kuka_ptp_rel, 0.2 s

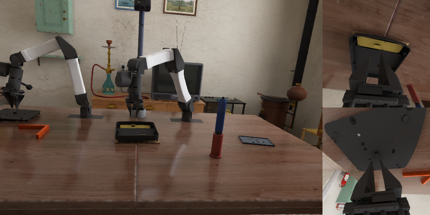R joints -78 12 103 55 77 -77, 131 -650 65, 25 -12 -96, 1 99 -12, 20. L joints 53 29 77 72 93 57, 273 -23 82, 7 0 -100, -7 100 -1, 24. Camera 1360 -9 386, -97 11 -23, 10 99 7

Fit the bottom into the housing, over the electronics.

R: PTP_REL {A1 -0.09, A2 0.40, A3 1.04, A4 -0.71, A5 0.09, A6 -0.54}
R: GRIP(20.6)
